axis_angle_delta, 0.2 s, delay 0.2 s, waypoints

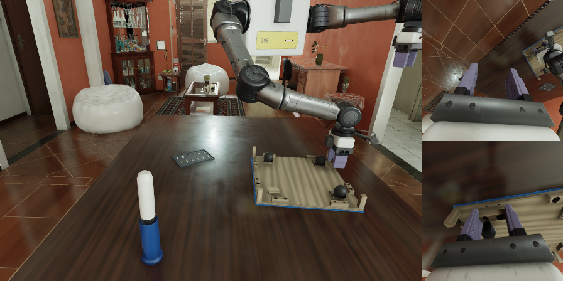R 509 17 47, 0 0 -100, 90 -43 0, 46. L 453 299 368, 0 0 -100, 26 -97 0, 55. Base. Camera 1127 -677 466, -87 31 -39, 33 94 1

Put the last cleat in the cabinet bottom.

right position: 0.0 0.1 -1.8; gripper: 3.6
left position: 0.0 0.0 0.0; rotation: -0.43 -0.19 0.88 0.2
base: 0.0 0.0 0.0
